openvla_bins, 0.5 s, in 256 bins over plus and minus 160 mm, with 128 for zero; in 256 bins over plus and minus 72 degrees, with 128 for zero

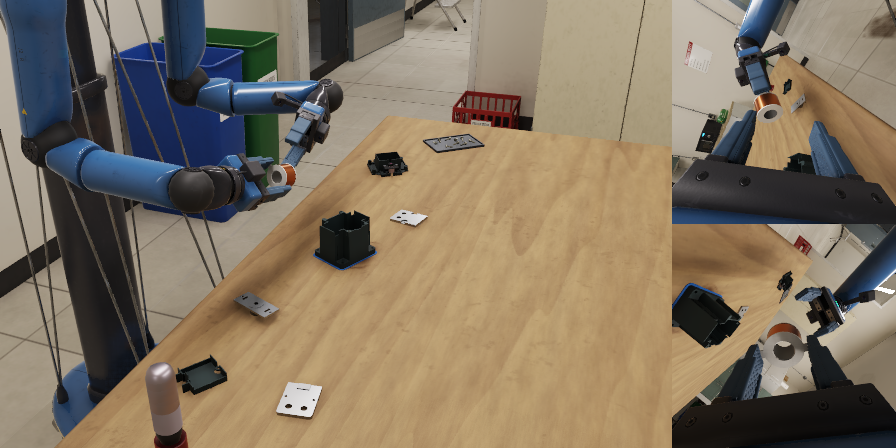R -119 -89 1365, 54 -15 83, -54 -82 20, 55. L -95 -148 1475, -33 65 -68, -20 66 73, 66. Base. Camera 737, -2 -89 -46

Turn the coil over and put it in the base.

166 131 138 111 136 177 122 162 107 182 161 147 92 178 128 128 128
